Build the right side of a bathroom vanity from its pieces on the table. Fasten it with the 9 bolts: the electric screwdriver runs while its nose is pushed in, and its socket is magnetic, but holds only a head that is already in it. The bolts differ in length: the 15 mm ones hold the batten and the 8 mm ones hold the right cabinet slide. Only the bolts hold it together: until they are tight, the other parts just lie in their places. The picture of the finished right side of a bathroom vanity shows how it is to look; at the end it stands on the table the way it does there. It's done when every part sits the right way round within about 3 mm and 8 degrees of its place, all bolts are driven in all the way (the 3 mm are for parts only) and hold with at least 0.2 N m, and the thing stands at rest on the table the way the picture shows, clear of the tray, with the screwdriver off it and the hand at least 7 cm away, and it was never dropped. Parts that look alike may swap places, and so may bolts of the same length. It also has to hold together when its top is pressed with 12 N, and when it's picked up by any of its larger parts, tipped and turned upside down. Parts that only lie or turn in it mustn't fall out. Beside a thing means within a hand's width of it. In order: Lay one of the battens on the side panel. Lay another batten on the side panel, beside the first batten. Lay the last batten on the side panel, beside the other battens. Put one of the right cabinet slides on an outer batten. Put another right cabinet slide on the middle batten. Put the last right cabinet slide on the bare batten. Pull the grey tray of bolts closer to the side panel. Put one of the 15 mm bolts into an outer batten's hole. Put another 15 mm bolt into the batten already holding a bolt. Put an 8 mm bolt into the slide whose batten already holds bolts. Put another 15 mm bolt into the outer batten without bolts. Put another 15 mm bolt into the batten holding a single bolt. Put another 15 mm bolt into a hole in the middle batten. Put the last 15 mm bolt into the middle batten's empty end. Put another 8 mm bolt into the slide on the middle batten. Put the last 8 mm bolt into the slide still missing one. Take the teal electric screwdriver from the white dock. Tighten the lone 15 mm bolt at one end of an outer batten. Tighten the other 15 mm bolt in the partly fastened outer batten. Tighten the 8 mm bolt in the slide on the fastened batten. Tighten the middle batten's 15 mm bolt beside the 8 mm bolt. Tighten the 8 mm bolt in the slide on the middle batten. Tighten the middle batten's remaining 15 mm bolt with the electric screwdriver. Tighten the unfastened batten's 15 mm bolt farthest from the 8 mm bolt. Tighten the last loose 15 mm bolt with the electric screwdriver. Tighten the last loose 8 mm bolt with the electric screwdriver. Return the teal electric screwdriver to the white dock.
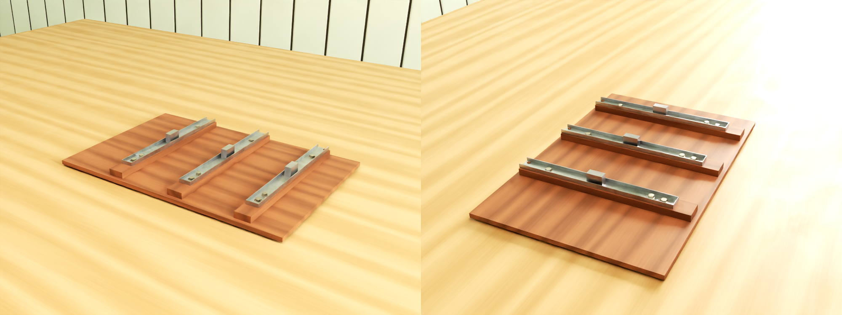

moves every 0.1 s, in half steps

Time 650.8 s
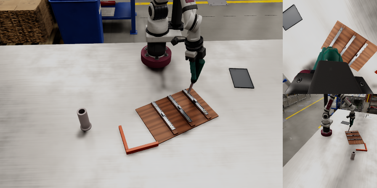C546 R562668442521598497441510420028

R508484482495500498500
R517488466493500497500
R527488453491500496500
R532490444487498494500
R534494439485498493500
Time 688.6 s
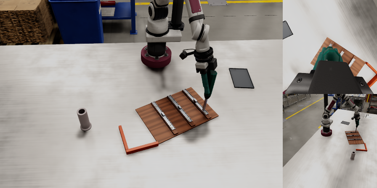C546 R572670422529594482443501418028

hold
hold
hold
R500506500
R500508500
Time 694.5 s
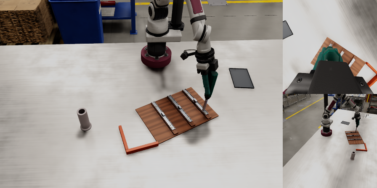C546 R573670421527595484443502418028

R505502489508500506500
R506504487509500504500
R508504486509500504500
R508502486510500507500
R510502487510500507500
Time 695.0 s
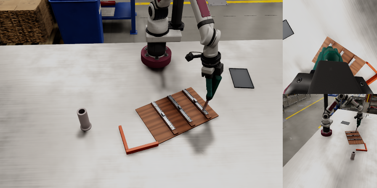C546 R574670418521598494443508418028

R509502484509502504500
R509504484510502502500
R509502484510500502500
R509502484509500504500
R510502483509500504500
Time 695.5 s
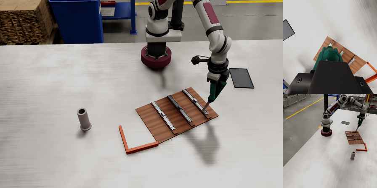C546 R576671415515599505442513420028

R510504483511500505500
R508504482511500505500
R508504482511500505500
R509504484509500504500
R508504488507500503500
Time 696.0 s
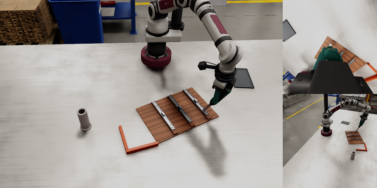C546 R578672411509598517441519421028

R506504492504502502500
R503500493502502501500
R502494496
R500486500497500497500
R498476505495500496500
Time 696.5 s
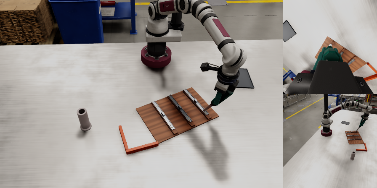C546 R579672410509598518440520422028

R495468506495500498500
R496460505
R491450496500504500500
R478436486497510501500
R457436474497518503500
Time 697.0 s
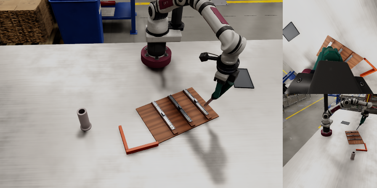C546 R576660409510598515438518424028

R436450463494526504500
R423470457494532504500
R415484455491536505500
R409492457493536506500
R406494460493536506500
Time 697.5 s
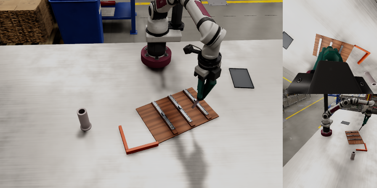C546 R557653399510599506419512443028

R404494464491536505500
R404494470490536507500
R401492476490536507500
R399490477491536505500
R398490479491536505500
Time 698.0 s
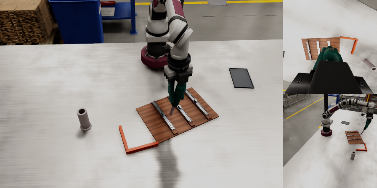C546 R534651392506600497405505469028

R399492486493536506500
R401492491493536506500
R402492494491536505500
R402490498491536505500
R402486504491536505500
